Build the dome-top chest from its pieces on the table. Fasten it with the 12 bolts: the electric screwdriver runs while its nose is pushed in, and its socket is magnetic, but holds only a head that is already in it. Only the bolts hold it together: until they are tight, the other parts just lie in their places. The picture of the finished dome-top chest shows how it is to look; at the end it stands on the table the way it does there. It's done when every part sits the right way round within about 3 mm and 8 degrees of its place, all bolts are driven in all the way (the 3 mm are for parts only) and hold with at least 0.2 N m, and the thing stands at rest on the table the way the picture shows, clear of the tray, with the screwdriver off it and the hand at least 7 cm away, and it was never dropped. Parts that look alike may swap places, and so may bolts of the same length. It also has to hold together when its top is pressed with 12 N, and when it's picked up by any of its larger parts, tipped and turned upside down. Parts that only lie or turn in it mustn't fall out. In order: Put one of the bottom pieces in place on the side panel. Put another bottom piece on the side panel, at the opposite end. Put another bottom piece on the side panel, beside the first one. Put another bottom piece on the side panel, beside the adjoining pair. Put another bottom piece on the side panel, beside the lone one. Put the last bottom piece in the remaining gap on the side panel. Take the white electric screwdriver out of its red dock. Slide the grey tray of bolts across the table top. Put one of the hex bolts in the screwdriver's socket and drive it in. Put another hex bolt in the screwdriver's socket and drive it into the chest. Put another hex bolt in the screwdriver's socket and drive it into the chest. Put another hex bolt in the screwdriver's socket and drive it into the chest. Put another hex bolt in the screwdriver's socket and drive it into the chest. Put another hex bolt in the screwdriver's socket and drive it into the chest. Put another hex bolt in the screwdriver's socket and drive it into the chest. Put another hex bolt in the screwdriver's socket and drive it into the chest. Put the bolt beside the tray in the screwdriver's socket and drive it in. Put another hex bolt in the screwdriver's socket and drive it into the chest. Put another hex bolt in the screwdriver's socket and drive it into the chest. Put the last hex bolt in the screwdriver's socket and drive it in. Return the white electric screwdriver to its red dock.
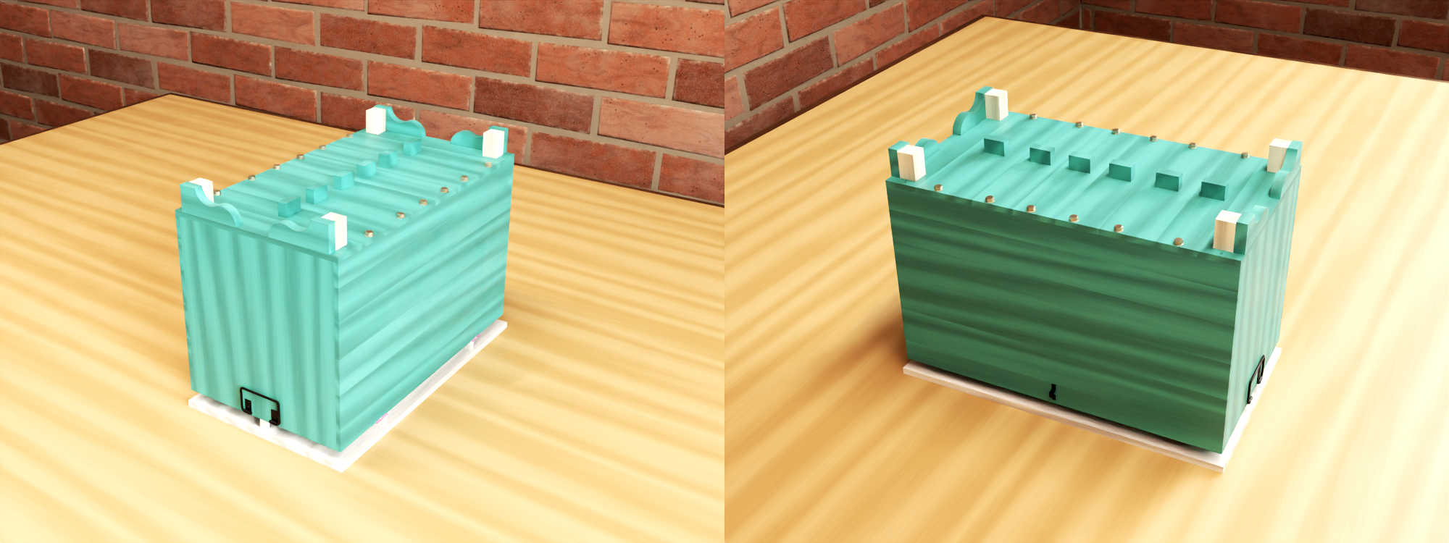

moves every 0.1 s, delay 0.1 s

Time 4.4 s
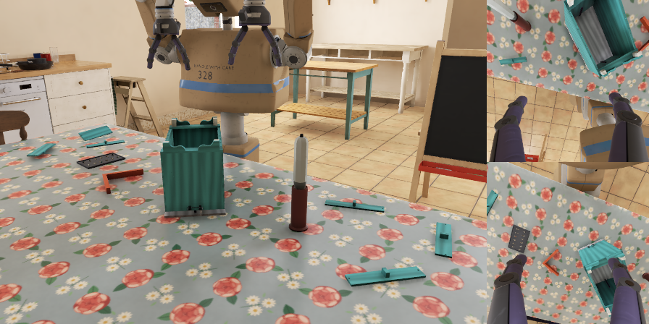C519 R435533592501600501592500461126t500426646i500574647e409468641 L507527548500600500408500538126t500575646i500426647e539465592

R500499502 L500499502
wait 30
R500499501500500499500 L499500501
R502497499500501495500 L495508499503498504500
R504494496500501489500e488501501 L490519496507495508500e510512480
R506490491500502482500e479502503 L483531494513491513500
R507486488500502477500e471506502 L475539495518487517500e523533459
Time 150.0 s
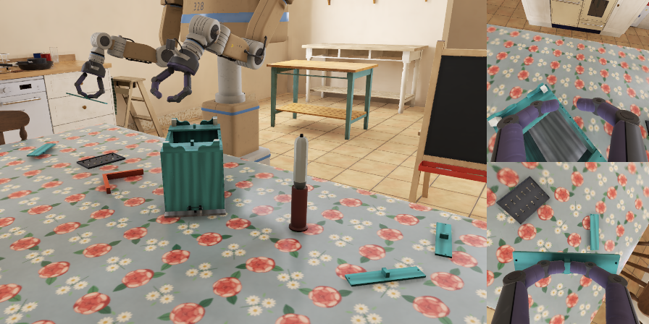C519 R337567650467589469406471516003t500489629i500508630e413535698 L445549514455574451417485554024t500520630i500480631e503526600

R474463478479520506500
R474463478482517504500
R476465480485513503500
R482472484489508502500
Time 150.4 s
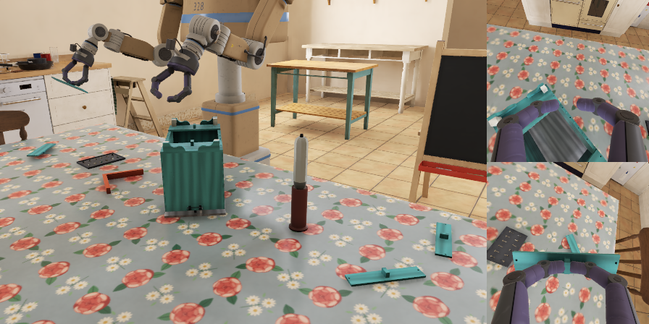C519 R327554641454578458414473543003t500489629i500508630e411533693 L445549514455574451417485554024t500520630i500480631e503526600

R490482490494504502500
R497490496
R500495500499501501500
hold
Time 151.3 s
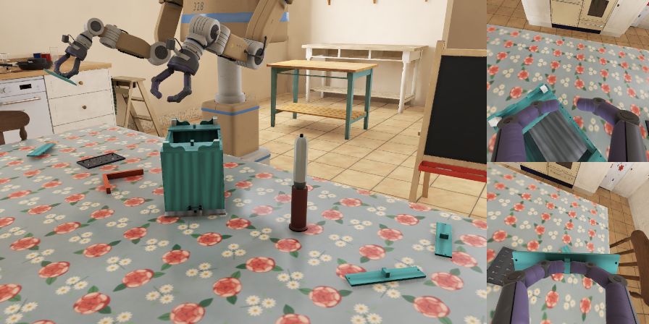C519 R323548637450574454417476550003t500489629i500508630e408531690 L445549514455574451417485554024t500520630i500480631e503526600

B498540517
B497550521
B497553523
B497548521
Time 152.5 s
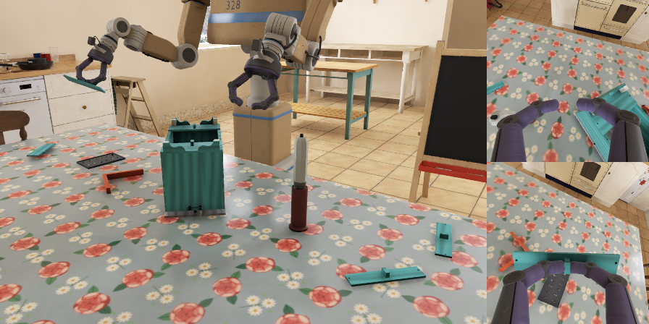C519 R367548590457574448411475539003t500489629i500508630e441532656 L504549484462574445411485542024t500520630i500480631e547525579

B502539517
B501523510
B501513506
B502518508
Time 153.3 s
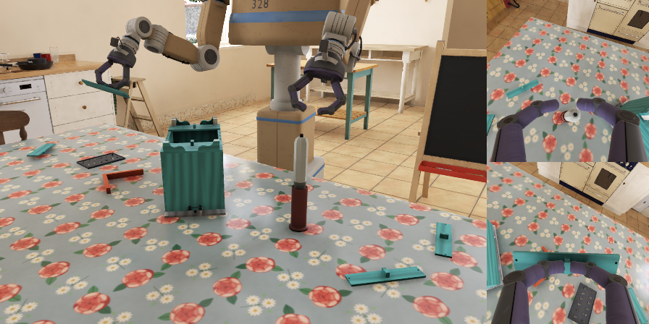C519 R394548561462574445408476531003t500489629i500508630e463531634 L540549468467574442407485534024t500520630i500480631e575525565

B506543518
B504528512
B502515507
B504515507
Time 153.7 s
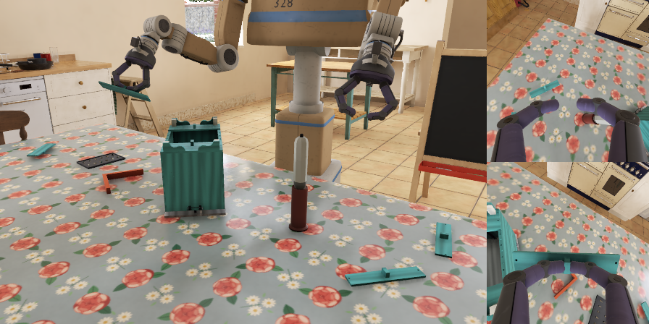C519 R411547546464574443407475527003t500489629i500508630e478531620 L561549459469574441406484530024t500520630i500480631e593526557

B507527512
B510541518
B512549521
B512550522
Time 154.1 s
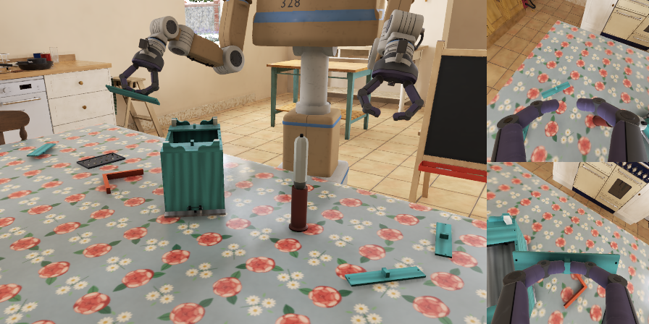C519 R423548533467574441406476523003t500489629i500508630e486531611 L576549452472574439405485527024t500520630i500480631e604525552

B511545520
B508531514
B504516507
hold
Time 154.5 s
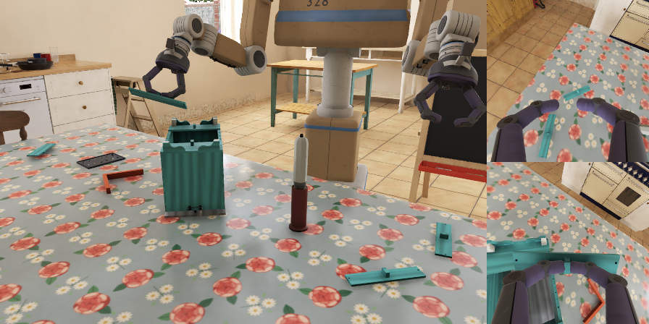C519 R442547516469574440405475519003t500489629i500508630e503531595 L599549442474574438404484522024t500520630i500480631e623526543

hold
hold
hold
hold
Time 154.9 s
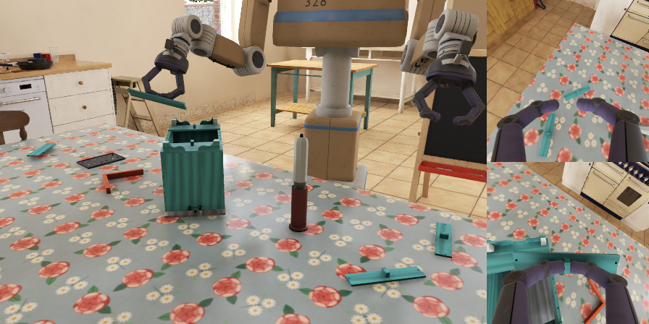C519 R441548516469574440405476519003t500489629i500508630e503531595 L598549443474574438404485522024t500520630i500480631e623526543

hold
hold
hold
hold
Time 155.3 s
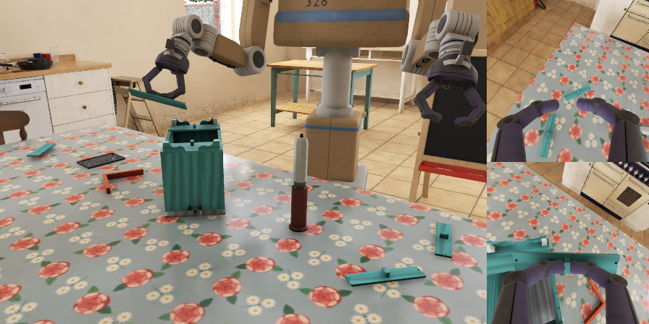C519 R441548516469574440405475519003t500489629i500508630e503531595 L598549443474574438404485522024t500520630i500480631e623526543

hold
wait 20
R501499501501500500500
R504504499506499498500
R509511498512497496500
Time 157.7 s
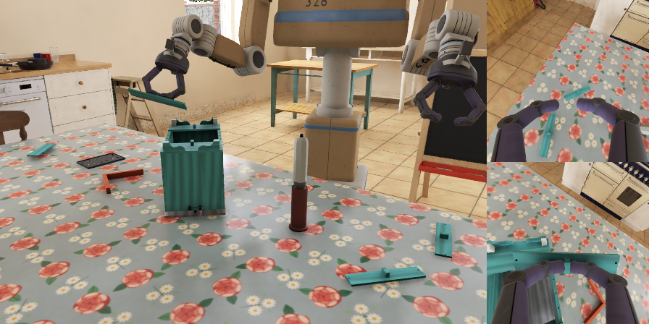C519 R441548516469575441405475518003t500489629i500508630e501531595 L598549443474574438404485522024t500520630i500480631e623526543

R519519497518495494500
R529525497524494491500
R536529498528493489500
R539531499529492488500
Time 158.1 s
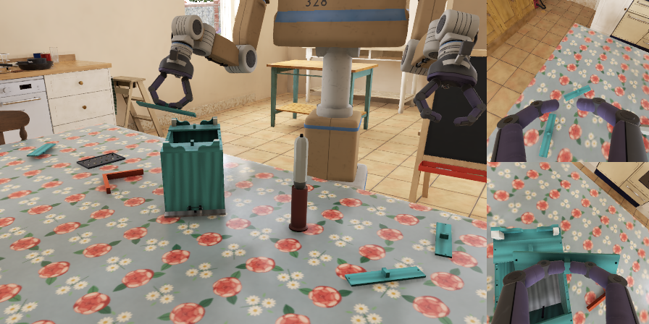C519 R450557515481591463402481505003t500489629i500508630e493527590 L598549443474574438404485522024t500520630i500480631e623526543

R533528500526492489500
R525524501521493490500
R513519502512496493500
R505516503
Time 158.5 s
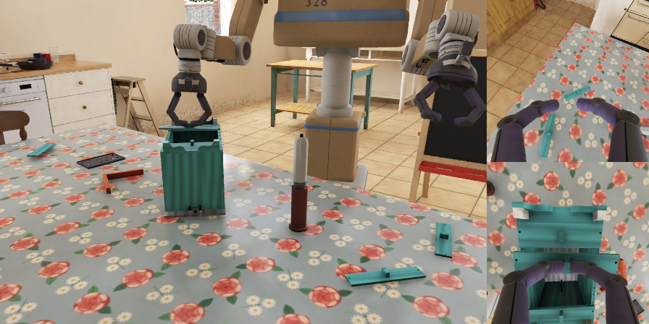C519 R463570516496600495400496491003t500489629i500508630e491519580 L598549443474574438404485522024t500520630i500480631e623526543

R501509502
R501503502500500500500
hold
hold
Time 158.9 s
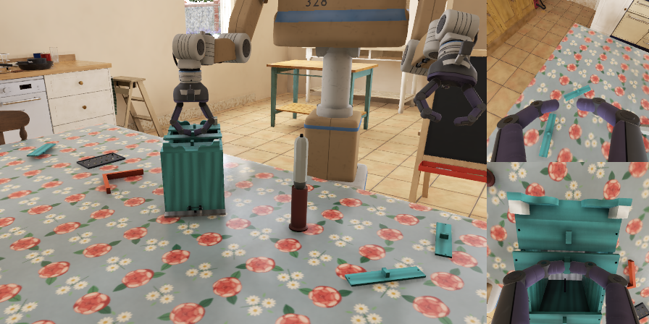C519 R463573516498600497400498491003t500489629i500508630e491519580 L598549443474574438404485522024t500520630i500480631e623526544

hold
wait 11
R500500502i500494497
R500502502
R500503503499500500500t500503498
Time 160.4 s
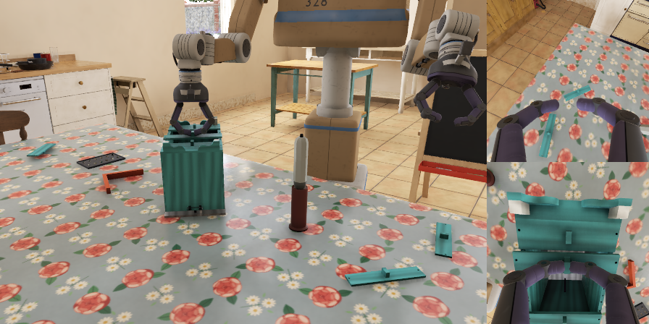C519 R463574516498600497400498491003t500489629i500508630e491519580 L598549443474574438404485522024t500520630i500480631e623526543

R500502502
hold
R501499501i500495497
hold
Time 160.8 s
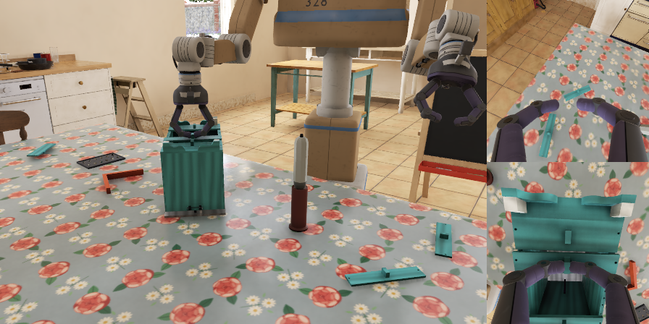C519 R463575517498600496400498491003t500489629i500508630e491520581 L598549443474574438404485522024t500520630i500480631e623526543

Ri500495498
hold
hold
hold
hold
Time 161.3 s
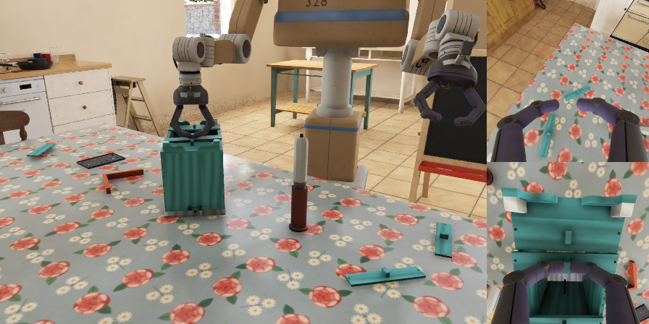C519 R463575517498600496400498491003t500489629i500509630e491520581 L598549443474574438404485522024t500520630i500480631e623526543

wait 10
R500499501500500502500
R500500501499500503500t500503499
hold
R501500502
R501500501t500503498i500495497
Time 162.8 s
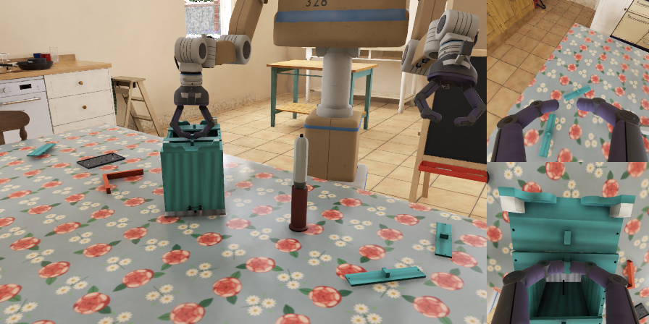C519 R462575516495600495401495491003t500489630i500509630e491521582 L598549443474574438404485522024t500520630i500480631e623526543

R501501501
R501501501
R501501501
R501501501
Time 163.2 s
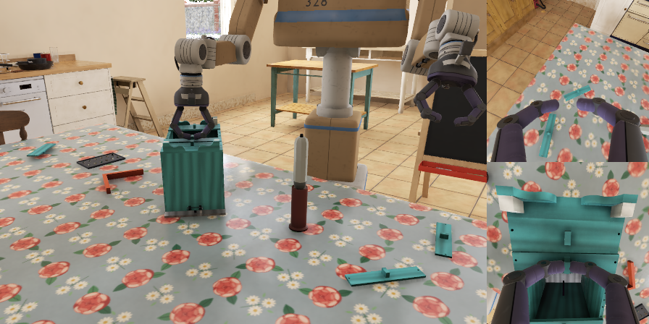C519 R462577516495600495401495491003t500489629i500509630e491521582 L598549443474574438404485522024t500520630i500480631e623526543

R500500501
R500501502t500503499i500495498
hold
R501498501i500495498
